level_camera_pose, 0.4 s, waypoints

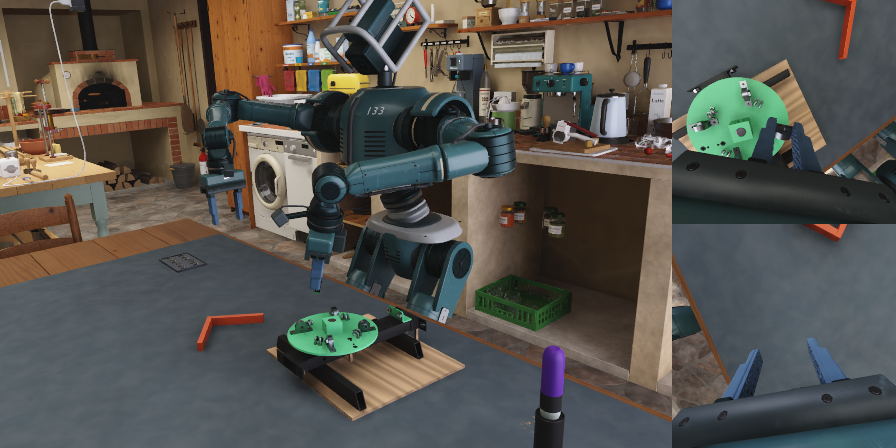R -304 383 1437, 4 100 -6, -78 0 -63, 60. L -58 411 1041, -18 96 21, 11 -19 98, 21. Base. Camera 584, -1 28 96, 100 5 0
R424596609504600494422500437060 L485603510482596521511481598021 B500500500

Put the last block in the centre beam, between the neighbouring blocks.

R422596612501600500422500437060 L497608490496600504480495598000
